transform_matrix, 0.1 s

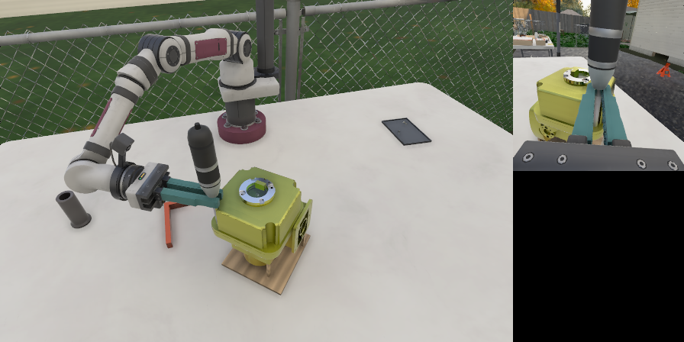R 515 -133 209, 43 90 -8, 90 -43 0, 9. Camera 866 -125 561, -74 15 -65, 22 97 -4
matrix: 0.034 0.904 0.426 0.515 0.067 -0.427 0.902 -0.133 0.997 -0.003 -0.075 0.209; gripper: 0.009

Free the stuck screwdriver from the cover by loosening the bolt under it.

matrix: 0.034 0.906 0.422 0.514 0.067 -0.423 0.904 -0.131 0.997 -0.003 -0.075 0.208; gripper: 0.000
